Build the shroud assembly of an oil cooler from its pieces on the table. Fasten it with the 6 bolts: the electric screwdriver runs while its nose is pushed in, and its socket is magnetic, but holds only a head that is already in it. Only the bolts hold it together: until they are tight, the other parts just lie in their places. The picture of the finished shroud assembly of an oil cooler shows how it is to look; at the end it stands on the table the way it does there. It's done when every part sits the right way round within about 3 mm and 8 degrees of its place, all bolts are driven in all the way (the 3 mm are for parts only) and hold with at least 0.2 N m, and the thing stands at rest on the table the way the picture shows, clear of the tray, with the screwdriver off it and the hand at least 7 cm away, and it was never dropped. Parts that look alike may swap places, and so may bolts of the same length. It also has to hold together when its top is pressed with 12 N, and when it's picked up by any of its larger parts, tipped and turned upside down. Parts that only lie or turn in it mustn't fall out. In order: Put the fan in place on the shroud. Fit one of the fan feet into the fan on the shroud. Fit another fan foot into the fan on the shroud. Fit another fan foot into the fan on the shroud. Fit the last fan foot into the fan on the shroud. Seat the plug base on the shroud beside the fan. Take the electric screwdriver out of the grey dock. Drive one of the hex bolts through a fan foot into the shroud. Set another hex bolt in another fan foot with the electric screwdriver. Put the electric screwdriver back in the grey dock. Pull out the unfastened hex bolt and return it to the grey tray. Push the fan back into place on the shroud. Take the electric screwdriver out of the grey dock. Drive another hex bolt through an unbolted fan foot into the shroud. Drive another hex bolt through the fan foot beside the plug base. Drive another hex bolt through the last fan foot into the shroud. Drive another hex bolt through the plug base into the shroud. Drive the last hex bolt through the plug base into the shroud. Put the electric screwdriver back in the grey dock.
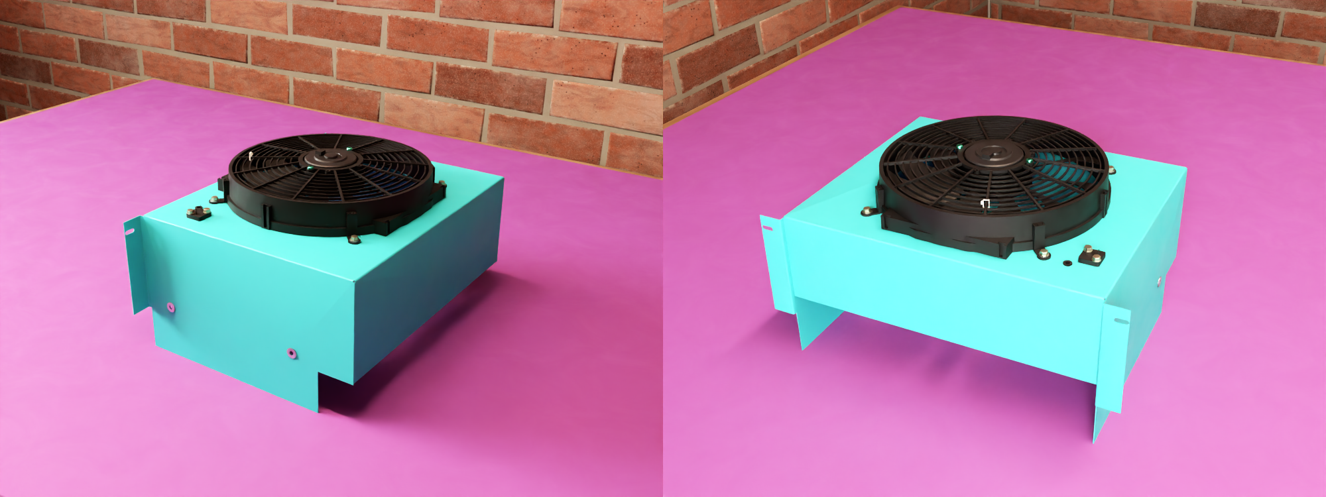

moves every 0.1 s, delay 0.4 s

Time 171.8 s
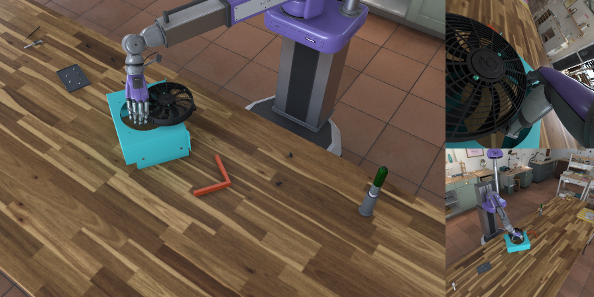C550 R425798542485599499525503403093t515491621i521608617m504605622r488603619l472600599e444746581

R501495501t501504500
R499493500
R494494498i499488504
R488496495500499500500
R484498494
R482498493t499505501i500489503
R482498494
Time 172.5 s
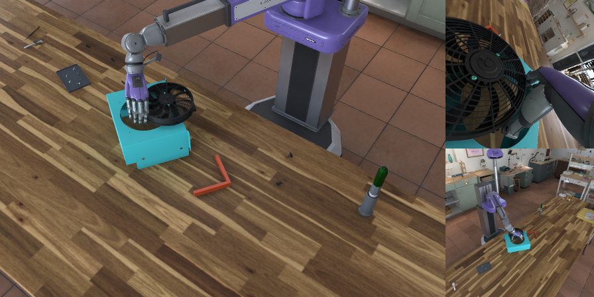C550 R424797542486599499525503403093t516490621i521608617m504605622r488603619l472600599e443744580

R482498494500499501500
R483498494t499506501i499490503
R483497493500499500500
R483498494
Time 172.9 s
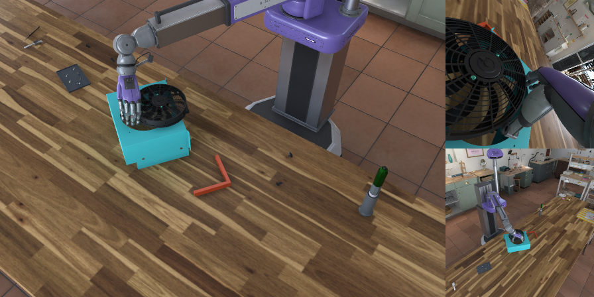C550 R417796539486599499526503403093t516489621i521607617m504605622r488603619l472600599e436744577

R485498495
R492498497
Rt498505500
hold
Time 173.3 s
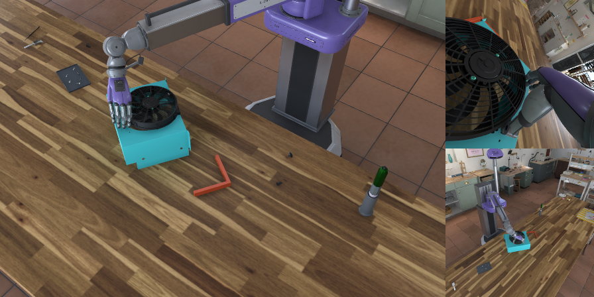C550 R409796536486599499527503404093t516490622i521607617m504605622r488603619l472600599e428744574

hold
Rt499505500i500489503
hold
hold
Ri500490503
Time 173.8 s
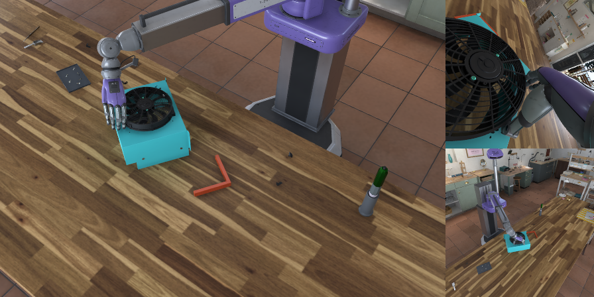C550 R407796535486599499527503404093t515490621i521607617m504605622r488603619l472600599e426744573

hold
hold
hold
Ri499489504
hold
hold
hold
Ri500489503
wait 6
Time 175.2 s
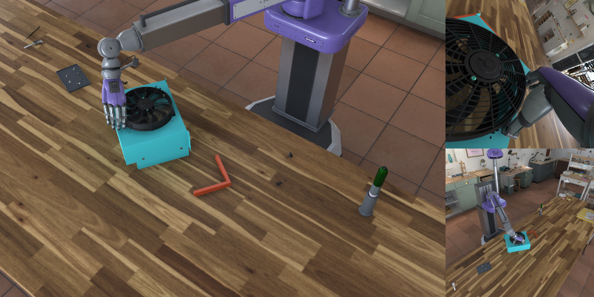C550 R407796535486599499527502404093t515489621i522607617m504605622r488603619l472600599e426744573

hold
hold
Rt500505501
hold
hold
hold
hold
hold
Rt499506500
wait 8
R500498501500499500500
R500498500
R499499500500498500500
R500499500i499489503
hold
hold
Ri499490503
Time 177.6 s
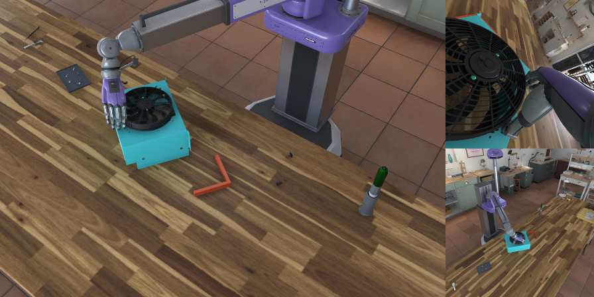C550 R407796535486599498528502404093t516490621i522607617m504605622r488603619l472600599e425744573

hold
hold
Ri500489504
hold
hold
Ri499489503
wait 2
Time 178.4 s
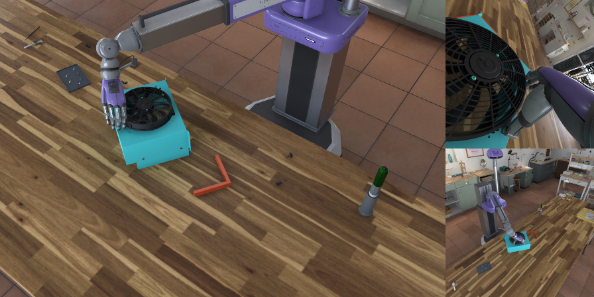C550 R406796535486599498529502404093t515490621i522608617m504605622r488603619l472600599e425744573

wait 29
R501498501500501501500
hold
hold
hold
hold
hold
